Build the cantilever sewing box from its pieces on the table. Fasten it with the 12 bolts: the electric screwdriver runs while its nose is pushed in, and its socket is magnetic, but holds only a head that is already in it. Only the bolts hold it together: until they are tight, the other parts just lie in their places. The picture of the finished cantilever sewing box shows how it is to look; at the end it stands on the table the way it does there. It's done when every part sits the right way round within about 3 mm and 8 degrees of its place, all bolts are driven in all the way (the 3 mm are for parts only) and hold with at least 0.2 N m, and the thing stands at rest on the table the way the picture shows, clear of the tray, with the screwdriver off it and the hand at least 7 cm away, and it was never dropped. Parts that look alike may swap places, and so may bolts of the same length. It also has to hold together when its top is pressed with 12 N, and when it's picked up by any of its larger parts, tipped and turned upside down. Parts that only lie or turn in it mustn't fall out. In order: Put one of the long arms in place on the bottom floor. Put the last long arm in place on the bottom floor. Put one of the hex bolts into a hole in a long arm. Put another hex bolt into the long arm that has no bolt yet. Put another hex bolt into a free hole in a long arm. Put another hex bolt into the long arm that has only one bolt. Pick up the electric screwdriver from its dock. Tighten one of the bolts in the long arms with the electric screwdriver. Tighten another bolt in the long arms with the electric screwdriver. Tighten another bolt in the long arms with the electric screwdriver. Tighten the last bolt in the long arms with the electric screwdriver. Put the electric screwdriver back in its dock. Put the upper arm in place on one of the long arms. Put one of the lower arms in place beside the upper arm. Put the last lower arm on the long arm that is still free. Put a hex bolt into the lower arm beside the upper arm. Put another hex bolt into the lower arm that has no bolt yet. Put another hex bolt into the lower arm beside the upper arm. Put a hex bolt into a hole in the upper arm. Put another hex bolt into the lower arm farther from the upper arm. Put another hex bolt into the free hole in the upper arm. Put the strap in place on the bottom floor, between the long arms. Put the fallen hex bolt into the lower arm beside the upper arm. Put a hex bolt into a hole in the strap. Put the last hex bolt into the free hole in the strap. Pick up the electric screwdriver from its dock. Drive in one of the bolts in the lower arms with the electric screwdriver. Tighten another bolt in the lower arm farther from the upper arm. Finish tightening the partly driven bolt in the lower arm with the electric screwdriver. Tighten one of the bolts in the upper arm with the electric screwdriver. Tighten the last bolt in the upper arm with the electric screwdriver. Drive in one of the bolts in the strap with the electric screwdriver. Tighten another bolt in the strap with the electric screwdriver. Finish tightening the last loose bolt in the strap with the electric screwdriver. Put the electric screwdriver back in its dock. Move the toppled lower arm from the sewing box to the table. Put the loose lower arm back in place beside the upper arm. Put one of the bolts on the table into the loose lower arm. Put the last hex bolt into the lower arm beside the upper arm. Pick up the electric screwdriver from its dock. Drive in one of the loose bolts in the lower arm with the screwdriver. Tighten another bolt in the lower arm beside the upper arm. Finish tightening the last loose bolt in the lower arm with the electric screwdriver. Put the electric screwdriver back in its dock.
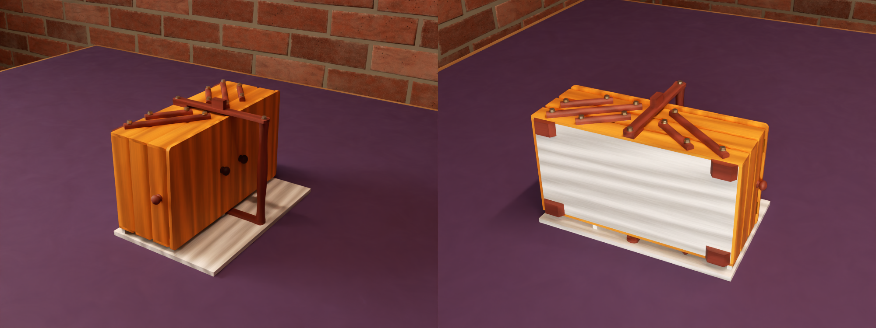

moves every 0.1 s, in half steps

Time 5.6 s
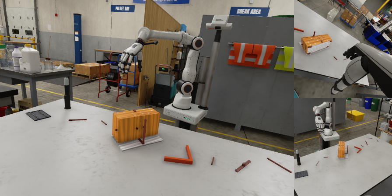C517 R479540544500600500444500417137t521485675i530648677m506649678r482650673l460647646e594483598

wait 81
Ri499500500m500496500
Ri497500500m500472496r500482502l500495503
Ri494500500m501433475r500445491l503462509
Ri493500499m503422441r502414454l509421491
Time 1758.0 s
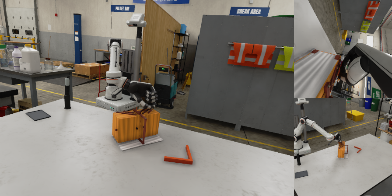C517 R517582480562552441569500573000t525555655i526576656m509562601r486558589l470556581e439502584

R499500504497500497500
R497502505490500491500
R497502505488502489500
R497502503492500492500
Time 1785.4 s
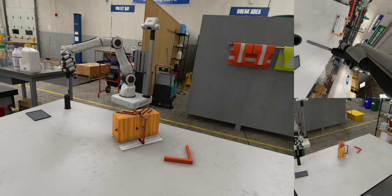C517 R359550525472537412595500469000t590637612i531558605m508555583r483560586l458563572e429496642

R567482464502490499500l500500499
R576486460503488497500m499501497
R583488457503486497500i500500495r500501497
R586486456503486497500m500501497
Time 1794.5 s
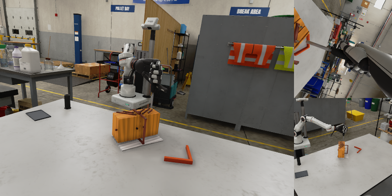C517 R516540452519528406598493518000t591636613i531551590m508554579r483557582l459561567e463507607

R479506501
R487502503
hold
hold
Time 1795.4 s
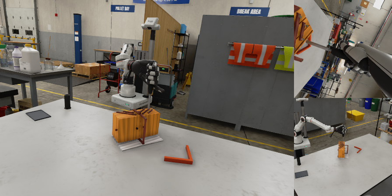C517 R512542451519527406598492518000t591636613i531551590m508554579r483557582l459561567e462508606

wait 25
R498496506
R495498511
R494502515
R494508515
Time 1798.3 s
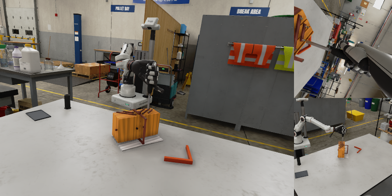C517 R511542452519527406598492518000t591636613i531551590m508554579r483557582l459561567e462507607

R495510511
R496506507
R498504506
R499502504
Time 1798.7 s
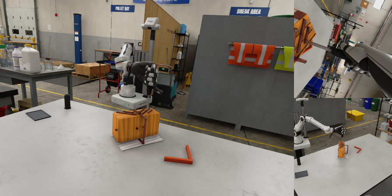C517 R511545454519527406598492518000t591636613i531551590m508554579r483557582l459561567e462506608

R499502504
R499500502
hold
R501496502
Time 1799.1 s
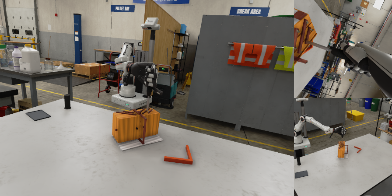C517 R511545453519527406598492518000t591636613i531551590m508554579r483557582l459561567e462506608

R501496502
R502496501
hold
R501496502
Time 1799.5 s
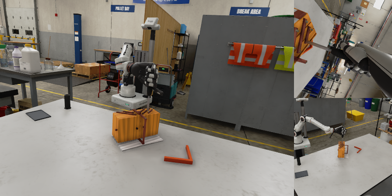C517 R511545453519527406598492518000t591636613i531551590m508554579r483557582l459561567e462507607

R501496502
hold
R500498500
hold
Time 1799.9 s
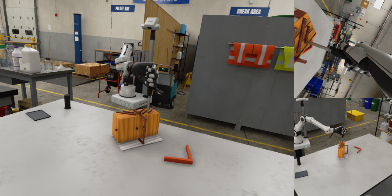C517 R511545453519527406598492518000t591636613i531551590m508554579r483557582l459561567e462507607

R501496502
R501496502
hold
R499498502
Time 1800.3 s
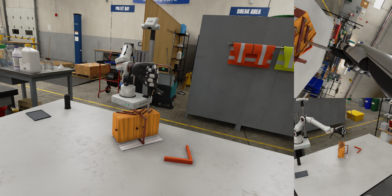C517 R512545452519527406598492518000t591636613i531551590m508554579r483557582l459561567e462507607

hold
hold
hold
hold
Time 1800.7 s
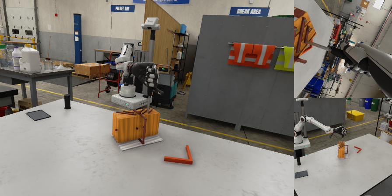C517 R512545452519528406598492518000t591636613i531551590m508554579r483557582l459561567e462507606

hold
R501492502
R501484502
R501478502
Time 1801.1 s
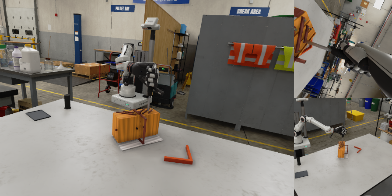C517 R512545452519528406598492518000t591636613i531551590m508554579r483557582l459561567e462507606

R502478499
R502486499501500498500
R500494500
hold
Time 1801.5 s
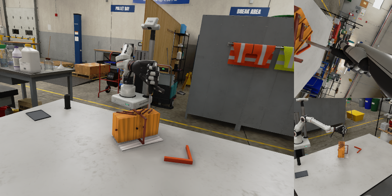C517 R513542451520527406598491518000t591636613i531551590m508554579r483557582l459561567e462508606

hold
hold
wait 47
R501500504
R501504502
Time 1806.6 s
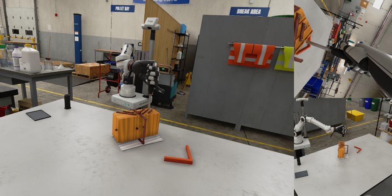C517 R513542451520527406598491518000t591636613i531551590m508554579r483557582l459561567e462508606

R501504502
R501504502
R501504502
R501504502
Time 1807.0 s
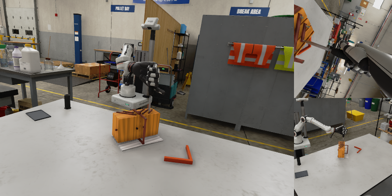C517 R513544451520527406598491518000t591636613i531551590m508554579r483557582l459561567e463508605

hold
R499498504
R499498504
hold
R499498504
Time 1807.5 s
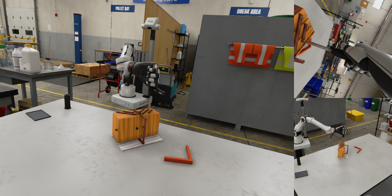C517 R513545451520527406598491518000t591636613i531551590m508554579r483557582l459561567e463508605

hold
R499500502
hold
hold
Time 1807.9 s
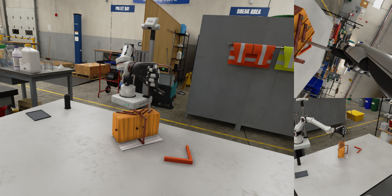C517 R513545451520527406598491518000t591636613i531551590m508554579r483557582l459561567e463508605

hold
hold
hold
hold
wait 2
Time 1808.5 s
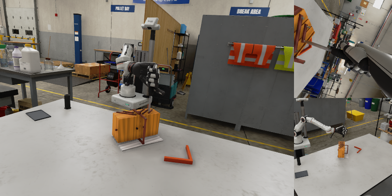C517 R513545451520528406598491518000t591636613i531551590m508554579r483557582l459561567e463508605

hold
R499496504
hold
R499496502
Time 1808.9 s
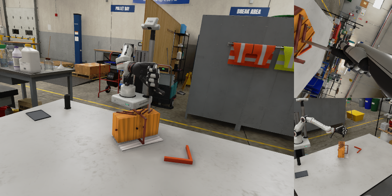C517 R513545451520528406598491518000t591636613i531551590m508554579r483557582l459561567e463508605

hold
hold
hold
hold
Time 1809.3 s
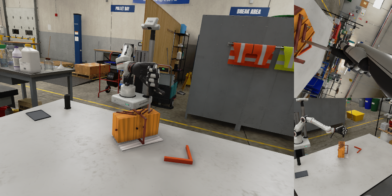C517 R513545451520528406598491518000t591636613i531551590m508554579r483557582l459561567e463508605

hold
hold
hold
hold
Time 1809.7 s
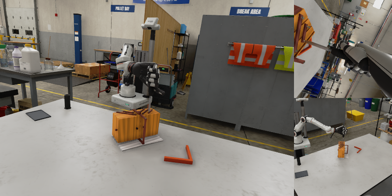C517 R513545451520528406598491518000t591636613i531551590m508554579r483557582l459561567e463508605

hold
hold
hold
hold
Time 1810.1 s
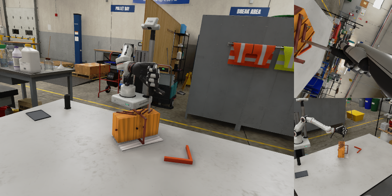C517 R513545451520528406598491518000t591636613i531551590m508554579r483557582l459561567e463508605

R499500502
R499508502
R499512502
R500512500
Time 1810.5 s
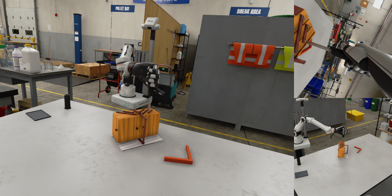C517 R513546451520528406598491518000t591636613i531551590m508554579r483557582l459561567e463509605

hold
R501508502
Rr500502497
hold
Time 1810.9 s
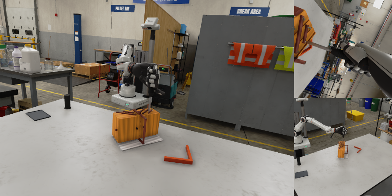C517 R513546451520529406598491518000t591636613i531550590m508554579r483557581l459561567e463509605

hold
hold
hold
R499504502
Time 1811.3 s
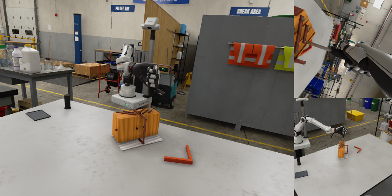C517 R513546451520529406598491518000t591636613i531550590m508554579r483557581l459561567e463509605

R498502501
hold
R501500504i500501497
R499500502
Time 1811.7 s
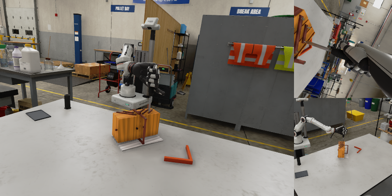C517 R513545451520529406598491518000t591636613i531550590m508554579r483557581l459561567e463509605

R499498504
R499498504
R499496504
hold
hold
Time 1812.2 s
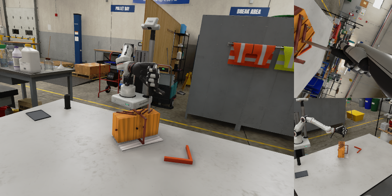C517 R513545451520528406598491518000t591636613i531550589m508554579r483557581l459561567e463508605

hold
hold
hold
R499490502
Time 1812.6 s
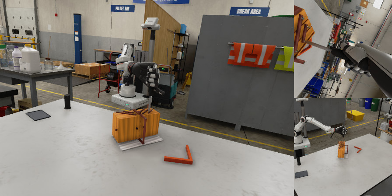C517 R513545451520528406598491518000t591636613i531550589m508554579r483557581l459561567e463508605

R499474502
R499466502
R499476504
R499492504
